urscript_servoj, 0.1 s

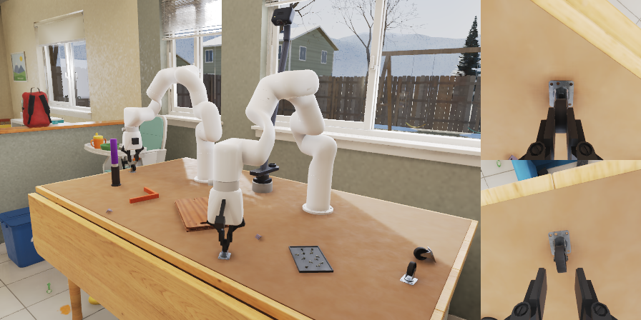R joints -21 12 -47 132 14 41 24, 231 -745 89, 0 0 -100, -98 20 0, 32. L joints 25 29 -24 110 16 44 24, 604 303 61, 0 0 -100, 53 -85 0, 12. Camera 1305 929 500, -76 -62 -21, -64 77 2
servoj([-0.3691, 0.2137, -0.8148, 2.2978, 0.2403, 0.7100, 0.4188]) # right
rq_move(163) # right
servoj([0.4302, 0.5064, -0.4124, 1.9187, 0.2804, 0.7737, 0.4246]) # left
rq_move(222) # left

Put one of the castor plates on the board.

servoj([0.4440, 0.4586, -0.4225, 1.9149, 0.2494, 0.8204, 0.4256]) # left
rq_move(254) # left
